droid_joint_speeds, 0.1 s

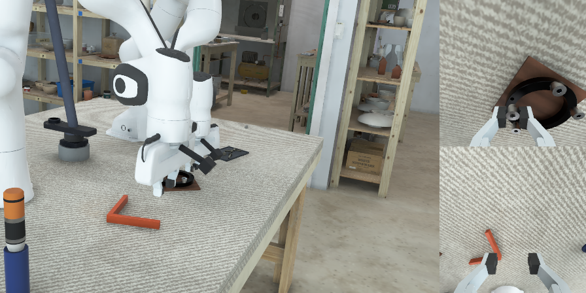R joints 40 9 -42 141 11 33 -12, 540 -389 151, 0 0 -100, 0 -100 0, 40. L joints 9 29 30 133 -34 26 46, 430 14 52, 0 1 -100, -37 -93 0, 16. Camera 952 -1217 528, -32 90 -29, 93 36 9

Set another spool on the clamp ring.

[0.00, 0.00, 0.00, 0.00, 0.00, 0.00, 0.00, 0.50, 0.01, 0.01, -0.01, 0.01, -0.02, -0.02, 0.02, 0.84]
